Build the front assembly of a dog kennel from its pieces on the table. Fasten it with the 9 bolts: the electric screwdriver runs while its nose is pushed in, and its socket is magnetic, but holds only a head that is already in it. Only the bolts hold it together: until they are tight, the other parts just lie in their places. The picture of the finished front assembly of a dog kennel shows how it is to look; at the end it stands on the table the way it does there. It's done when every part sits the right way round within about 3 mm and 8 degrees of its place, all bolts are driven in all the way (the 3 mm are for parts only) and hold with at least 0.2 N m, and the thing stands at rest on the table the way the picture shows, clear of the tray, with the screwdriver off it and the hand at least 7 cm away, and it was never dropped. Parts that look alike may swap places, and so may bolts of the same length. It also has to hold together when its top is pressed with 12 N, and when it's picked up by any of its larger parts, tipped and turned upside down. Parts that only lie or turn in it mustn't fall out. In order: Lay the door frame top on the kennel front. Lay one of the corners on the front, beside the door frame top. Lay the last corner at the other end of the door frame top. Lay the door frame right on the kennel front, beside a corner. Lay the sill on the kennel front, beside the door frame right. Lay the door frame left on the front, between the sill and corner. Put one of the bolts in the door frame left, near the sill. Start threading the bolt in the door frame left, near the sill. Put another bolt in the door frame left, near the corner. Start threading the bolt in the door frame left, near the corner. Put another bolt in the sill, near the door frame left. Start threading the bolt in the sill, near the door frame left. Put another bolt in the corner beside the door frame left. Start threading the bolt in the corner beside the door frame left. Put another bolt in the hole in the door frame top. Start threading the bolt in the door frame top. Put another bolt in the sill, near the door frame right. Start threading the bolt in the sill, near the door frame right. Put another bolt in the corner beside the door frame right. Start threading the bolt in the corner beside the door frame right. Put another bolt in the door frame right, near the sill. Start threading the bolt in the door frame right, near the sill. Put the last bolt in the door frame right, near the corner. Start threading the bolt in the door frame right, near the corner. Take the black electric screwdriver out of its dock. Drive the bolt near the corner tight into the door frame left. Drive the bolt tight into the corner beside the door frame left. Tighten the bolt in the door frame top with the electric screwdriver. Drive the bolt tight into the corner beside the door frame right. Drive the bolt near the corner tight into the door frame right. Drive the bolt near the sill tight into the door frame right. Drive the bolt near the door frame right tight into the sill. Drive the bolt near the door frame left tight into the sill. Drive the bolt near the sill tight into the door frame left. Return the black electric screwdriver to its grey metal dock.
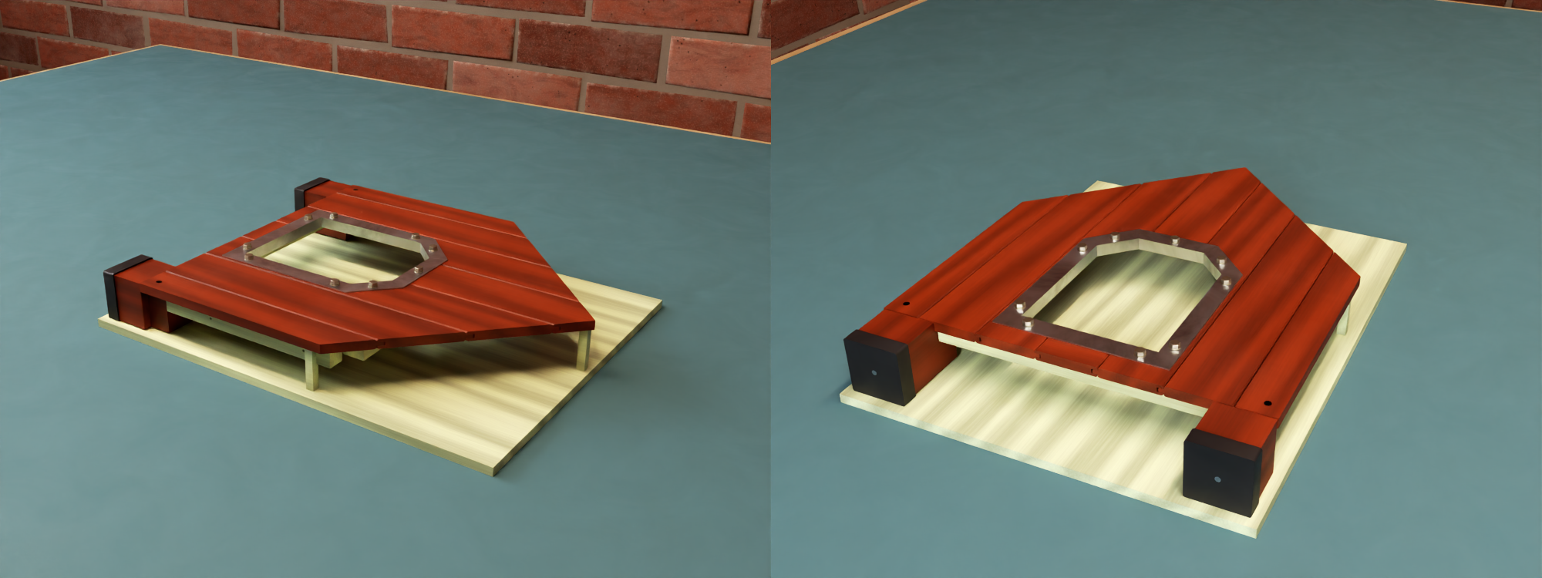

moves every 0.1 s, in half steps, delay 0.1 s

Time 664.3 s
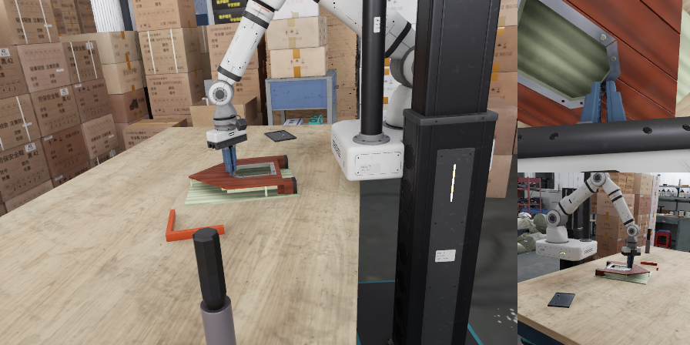C520 R475594513502600501414502449006e531462512

R500502500500606500500
R500502500499606502500
R500502500500608500500
R500502500500608500500
R500502500500606500500
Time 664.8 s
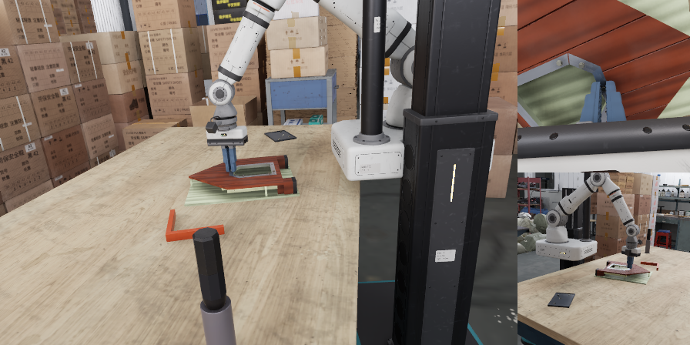C520 R475594513502600500406502535006e531462512

R500502500500606500500
R500502500500608500500
R500502500500608500500
R500502500499606502500
R500502500499606502500
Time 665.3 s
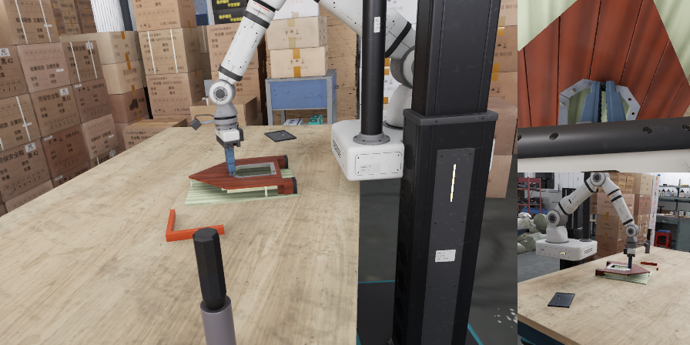C520 R475594513501600499486501599006e532461513

R501502498500608500500
R501502498500608500500
R501502498500606500500
R500502500499606502500
R500502500499606502500
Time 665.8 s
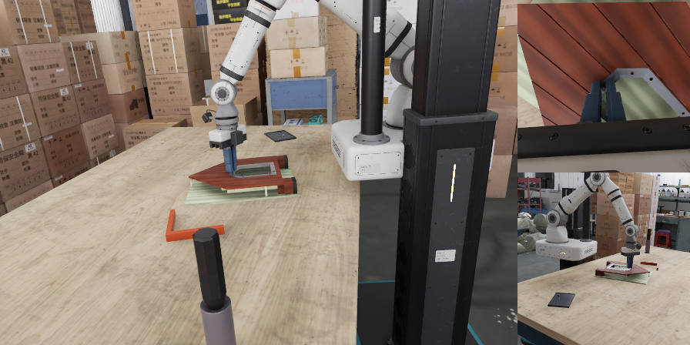C520 R476594513499600499568501573006e532461512

R500502500499608502500
R500502500500608500500
R498502499500608500500
R498502499500606500500
R500502500499606502500
